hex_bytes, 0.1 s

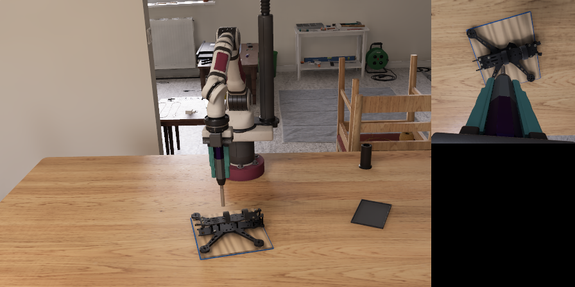R -21 622 1273, 1 100 0, 98 -1 -18, 28. Camera 830, -2 38 92, 100 6 0

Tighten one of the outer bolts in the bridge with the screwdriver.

7FF73081F8027FF88EFFF
